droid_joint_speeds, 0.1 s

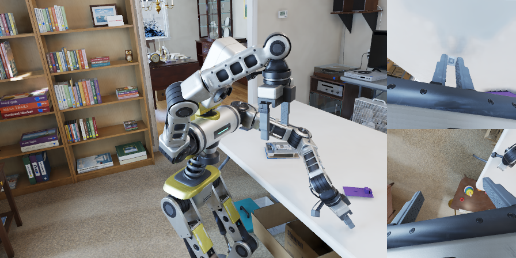R joints 148 24 -125 55 -44 115 -155, 442 -231 1277, 0 1 -100, -1 100 1, 110. L joints 70 17 -88 73 -141 82 -72, 588 121 790, 47 29 -84, -67 73 -13, 17. Torso joints 364. Base. Camera 755 -923 1580, -61 70 -37, 77 63 -8

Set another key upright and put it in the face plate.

[0.00, 0.00, 0.00, 0.00, 0.00, 0.00, 0.00, 0.00, -0.16, 0.26, 0.67, -0.15, 0.78, -0.33, 0.25, 0.88, 0.000, 0.000, 0.000, 0.00]
